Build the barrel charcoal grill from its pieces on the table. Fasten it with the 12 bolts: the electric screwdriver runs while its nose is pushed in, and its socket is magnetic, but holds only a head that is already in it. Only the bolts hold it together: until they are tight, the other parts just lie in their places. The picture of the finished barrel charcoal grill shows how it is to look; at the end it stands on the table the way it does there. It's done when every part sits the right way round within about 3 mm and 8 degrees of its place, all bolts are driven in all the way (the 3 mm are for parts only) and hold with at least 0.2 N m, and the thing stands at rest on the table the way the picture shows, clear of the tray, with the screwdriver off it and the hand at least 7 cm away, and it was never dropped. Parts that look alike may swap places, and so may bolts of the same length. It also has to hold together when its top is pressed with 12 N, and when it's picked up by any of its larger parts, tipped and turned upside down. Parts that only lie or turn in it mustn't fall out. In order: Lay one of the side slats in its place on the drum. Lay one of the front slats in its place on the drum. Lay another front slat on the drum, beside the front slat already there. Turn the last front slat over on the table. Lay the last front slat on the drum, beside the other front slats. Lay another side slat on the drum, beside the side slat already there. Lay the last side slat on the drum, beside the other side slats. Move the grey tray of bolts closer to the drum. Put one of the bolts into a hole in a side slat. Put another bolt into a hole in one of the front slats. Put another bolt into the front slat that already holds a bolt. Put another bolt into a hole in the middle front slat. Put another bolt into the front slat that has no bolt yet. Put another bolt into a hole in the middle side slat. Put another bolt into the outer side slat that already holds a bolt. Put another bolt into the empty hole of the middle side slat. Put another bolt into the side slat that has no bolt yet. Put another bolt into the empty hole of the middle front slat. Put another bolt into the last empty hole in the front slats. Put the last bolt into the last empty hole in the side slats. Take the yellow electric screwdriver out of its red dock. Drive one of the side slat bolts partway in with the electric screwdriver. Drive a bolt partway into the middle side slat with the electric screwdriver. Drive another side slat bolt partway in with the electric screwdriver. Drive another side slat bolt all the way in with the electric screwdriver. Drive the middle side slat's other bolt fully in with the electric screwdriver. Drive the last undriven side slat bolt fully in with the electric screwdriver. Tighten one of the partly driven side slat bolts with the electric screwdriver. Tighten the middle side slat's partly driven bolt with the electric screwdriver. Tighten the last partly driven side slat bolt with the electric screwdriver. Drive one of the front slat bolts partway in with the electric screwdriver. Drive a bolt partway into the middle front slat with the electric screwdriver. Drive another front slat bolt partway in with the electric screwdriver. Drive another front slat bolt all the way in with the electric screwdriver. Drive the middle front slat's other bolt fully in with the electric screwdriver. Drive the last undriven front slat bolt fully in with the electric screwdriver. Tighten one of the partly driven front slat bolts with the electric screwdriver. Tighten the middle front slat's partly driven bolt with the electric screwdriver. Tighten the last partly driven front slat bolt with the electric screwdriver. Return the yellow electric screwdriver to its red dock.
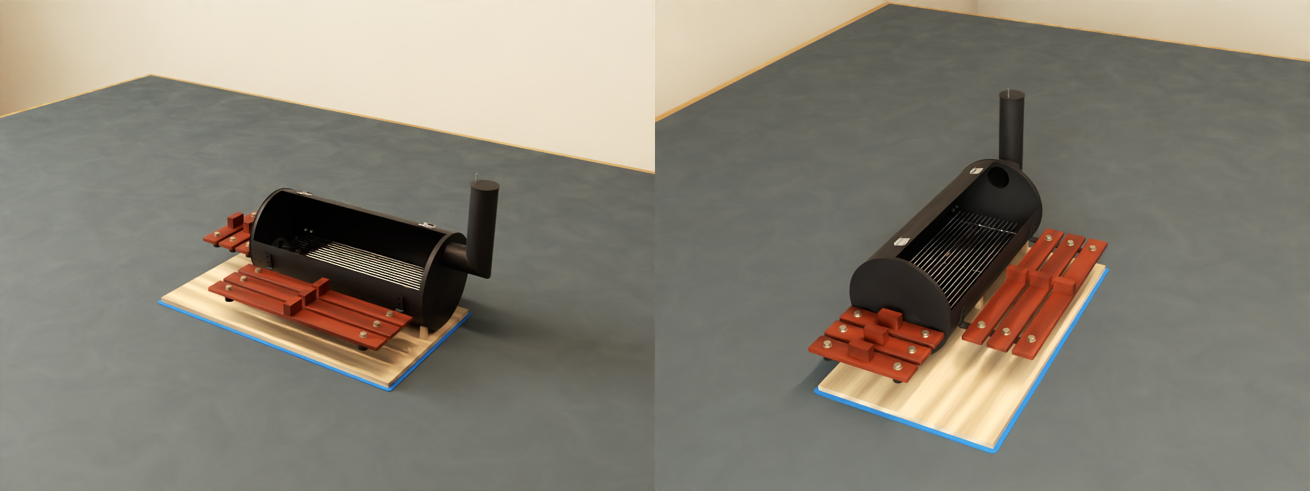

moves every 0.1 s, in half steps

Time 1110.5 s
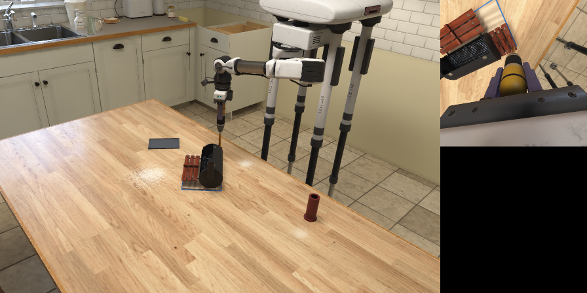C530 R510672612500600500522500598036e589603569

R498500502
hold
R498500500
hold
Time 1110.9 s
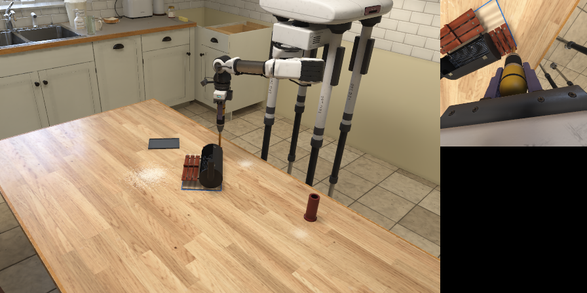C530 R510672612501600499522500598036e588602569

hold
R500500500
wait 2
R500500500500500502500
hold
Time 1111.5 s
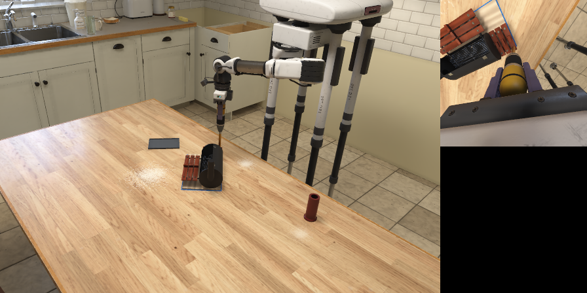C530 R510672612500600500522500598036e589602569

hold
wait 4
R498502500
R498504500
R498506500
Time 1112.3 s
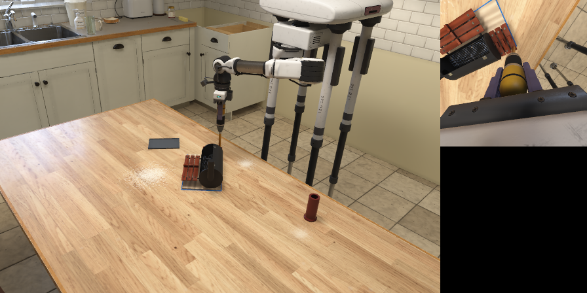C530 R510672612501600500522500598036e588602569

R500508500
hold
R498506498
hold
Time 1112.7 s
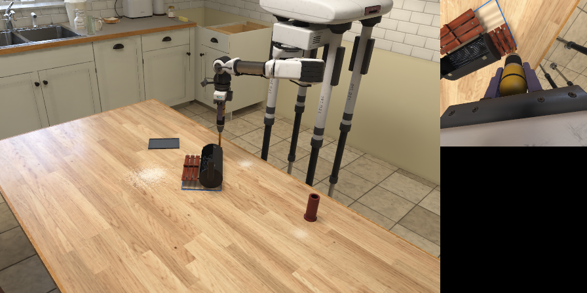C530 R510672612500600500522500598036e588603569

R498506498
R500506498
hold
R502504500
